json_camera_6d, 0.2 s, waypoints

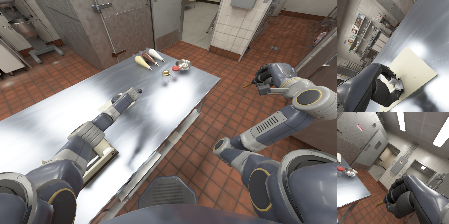R 387 -136 478, 11 -1 99, 14 -99 -2, 27, tips 14 27 124, 24 69 125, 7 70 125, -10 43 56, -22 42 51. L -352 -35 823, -29 65 70, 79 58 -21, 32, tips 16 -24 124, 24 -70 125, 6 -71 125, -10 -43 56, -22 -42 51. Base. Camera 673, 0 -59 -80
{"right": {"position": [0.387, -0.136, 0.478], "rotation": [-0.984, -0.141, 0.105, 0.139, -0.990, -0.022], "gripper": 0.027, "thumb": [0.014, 0.027, 0.124], "index": [0.024, 0.069, 0.125], "middle": [0.007, 0.070, 0.125], "ring": [-0.010, 0.043, 0.056], "little": [-0.022, 0.042, 0.051]}, "left": {"position": [-0.352, -0.035, 0.823], "rotation": [0.542, -0.491, 0.682, 0.787, 0.582, -0.207], "gripper": 0.032, "thumb": [0.016, -0.024, 0.124], "index": [0.024, -0.070, 0.125], "middle": [0.006, -0.071, 0.125], "ring": [-0.010, -0.043, 0.056], "little": [-0.022, -0.042, 0.051]}, "base": [0.000, 0.000, 0.000]}

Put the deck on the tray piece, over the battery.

{"right": {"position": [0.387, -0.137, 0.477], "rotation": [-0.984, -0.140, 0.105, 0.139, -0.990, -0.023], "gripper": 0.013, "thumb": [0.018, 0.057, 0.112], "index": [0.022, 0.054, 0.121], "middle": [0.006, 0.053, 0.118], "ring": [-0.011, 0.043, 0.056], "little": [-0.021, 0.042, 0.051]}, "left": {"position": [-0.351, -0.045, 0.809], "rotation": [0.541, -0.499, 0.677, 0.789, 0.581, -0.202], "gripper": 0.018, "thumb": [0.019, -0.061, 0.109], "index": [0.022, -0.053, 0.120], "middle": [0.005, -0.052, 0.117], "ring": [-0.010, -0.043, 0.055], "little": [-0.021, -0.041, 0.051]}, "base": [0.000, 0.000, 0.000]}
